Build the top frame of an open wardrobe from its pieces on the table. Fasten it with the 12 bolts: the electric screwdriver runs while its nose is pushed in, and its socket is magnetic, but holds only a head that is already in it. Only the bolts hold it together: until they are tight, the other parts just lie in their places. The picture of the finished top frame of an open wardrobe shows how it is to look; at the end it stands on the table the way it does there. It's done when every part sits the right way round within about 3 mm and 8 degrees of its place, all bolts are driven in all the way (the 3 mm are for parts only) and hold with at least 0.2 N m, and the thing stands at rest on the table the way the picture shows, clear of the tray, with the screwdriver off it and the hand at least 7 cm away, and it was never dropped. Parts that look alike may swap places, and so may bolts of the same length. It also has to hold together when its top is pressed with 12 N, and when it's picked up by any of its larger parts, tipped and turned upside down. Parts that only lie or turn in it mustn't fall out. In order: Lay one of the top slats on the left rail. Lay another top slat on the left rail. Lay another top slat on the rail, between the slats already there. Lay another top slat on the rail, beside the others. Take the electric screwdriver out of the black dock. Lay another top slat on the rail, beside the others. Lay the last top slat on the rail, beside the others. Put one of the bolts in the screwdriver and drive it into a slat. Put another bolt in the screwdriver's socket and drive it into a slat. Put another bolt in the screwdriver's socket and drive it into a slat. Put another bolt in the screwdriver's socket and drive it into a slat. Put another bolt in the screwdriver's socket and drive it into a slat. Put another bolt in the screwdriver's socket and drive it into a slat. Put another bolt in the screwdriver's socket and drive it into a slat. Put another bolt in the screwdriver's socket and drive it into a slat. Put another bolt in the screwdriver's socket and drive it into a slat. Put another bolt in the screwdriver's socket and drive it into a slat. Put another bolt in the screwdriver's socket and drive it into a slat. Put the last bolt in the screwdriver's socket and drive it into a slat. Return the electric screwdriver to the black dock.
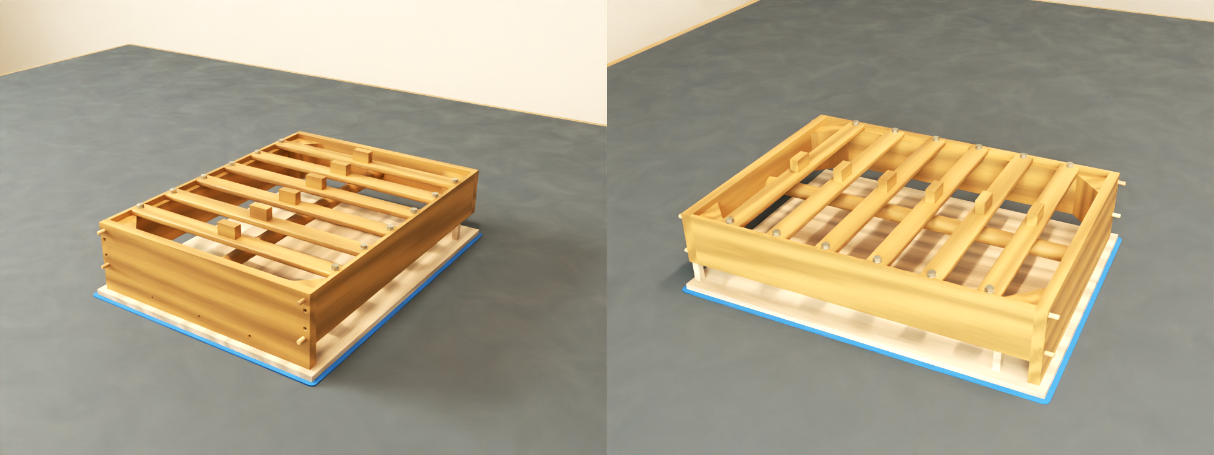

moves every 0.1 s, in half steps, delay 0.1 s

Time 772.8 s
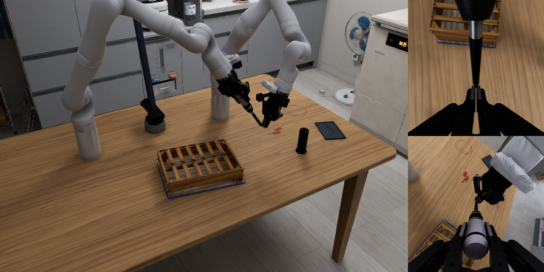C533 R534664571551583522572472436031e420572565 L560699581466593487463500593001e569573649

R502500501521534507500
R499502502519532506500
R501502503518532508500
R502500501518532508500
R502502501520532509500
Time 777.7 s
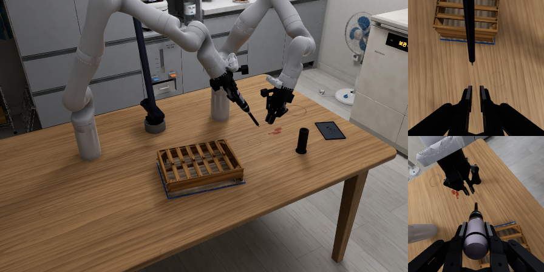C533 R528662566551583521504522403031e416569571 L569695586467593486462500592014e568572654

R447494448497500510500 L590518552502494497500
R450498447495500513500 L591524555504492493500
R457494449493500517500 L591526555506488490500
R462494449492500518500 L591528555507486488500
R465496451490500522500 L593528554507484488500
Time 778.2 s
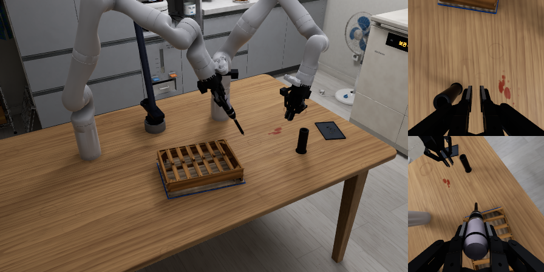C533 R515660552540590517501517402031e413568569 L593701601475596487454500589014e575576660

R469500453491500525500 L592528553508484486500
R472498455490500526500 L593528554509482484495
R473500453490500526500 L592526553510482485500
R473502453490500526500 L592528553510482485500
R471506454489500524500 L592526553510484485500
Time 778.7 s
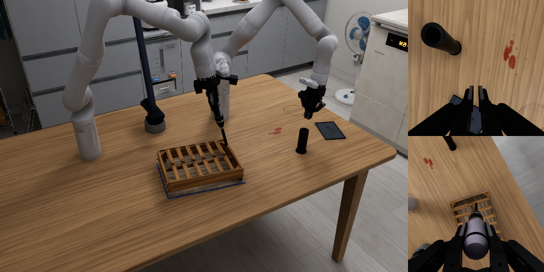C533 R507660540518598508498509400031e422573567 L618708615488599491440500580008e580580661

R469508453490500522500 L591528555510486487500
R464510450492500518500e526516494 L592530553509486489500
R460516448494500515500 L588536551508488490500
R458522452496500511500 L579544546507490492500
R462528458498500508500 L564548540506492494500
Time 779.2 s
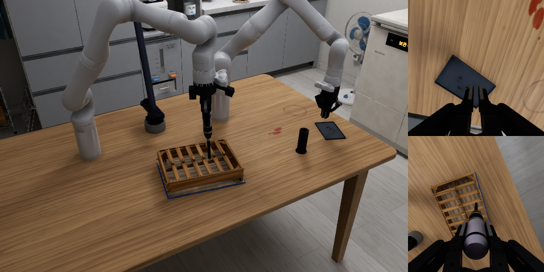C533 R497663527503600502498502400031e427576564 L641718629497600498431500573008e590588661

R470532467497502505500 L543548526503496495500
R481530480 L524540514503498495500
R490524492499500502500 L509532505
R496520495 L504522500
R500514500 L500516500
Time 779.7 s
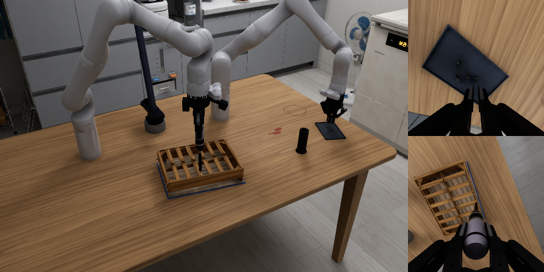C533 R493671522500600501497501400031e427577562 L648728633500600500430500571008e596594660

R502510501 L499510497
hold
hold
hold
L500500500
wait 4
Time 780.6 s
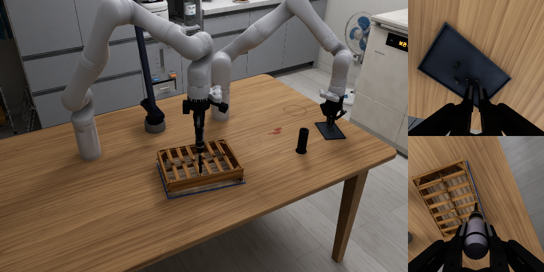C533 R493673522500600501497501400031e428577562 L648729633500600500430500571008e597595660

hold
hold
hold
hold
hold
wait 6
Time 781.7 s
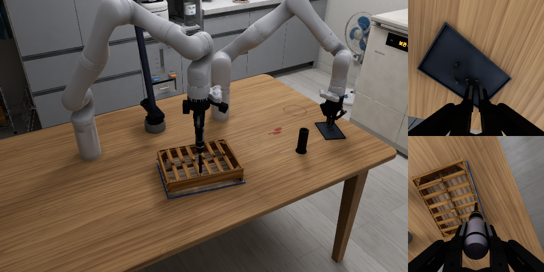C533 R493673522500600501497501400031e427577562 L648729633500600500430500571008e597595660

hold
hold
hold
hold
hold
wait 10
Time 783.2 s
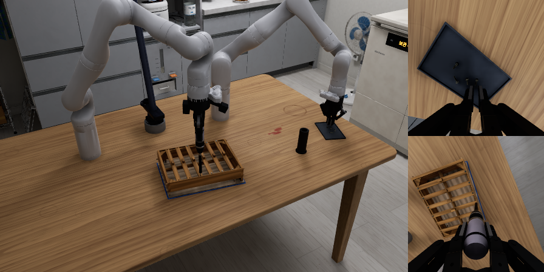C533 R493673522500600501497501400031e427577562 L648729633500600500430500571008e597595660

hold
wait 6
L500502500
R500500500 L500510500
R500502500 L498514499
R500502500 L498514499
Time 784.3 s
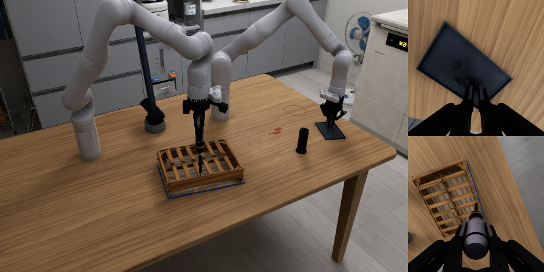C533 R493673522500600501497501400031e428577562 L647731633500600500430500571008e597596660

R500502500 L501508498
R500502500
R500504500
hold
hold
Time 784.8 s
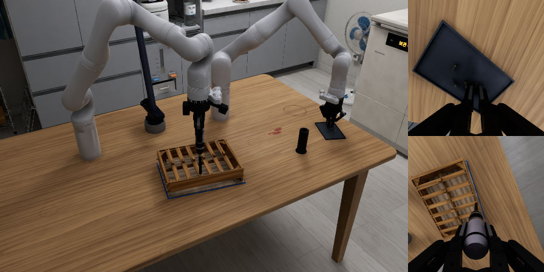C533 R493674522500600501497501400031e428577562 L648731633500600500430500571008e598596660

hold
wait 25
L500502500500500500495
R500500500
R500504500 L500502500500500500495
R500504500 L500506500
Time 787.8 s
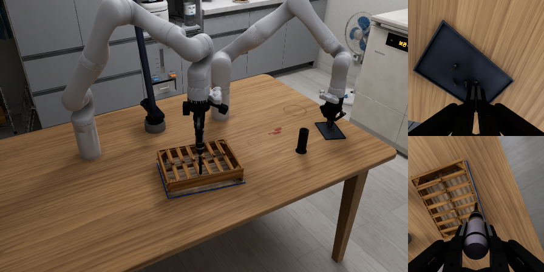C533 R493674522500600501497501400031e428577562 L648731633501600500430500571000e597596660

R500504500
R500502500
R500498500 L500500500500500500500
hold
hold
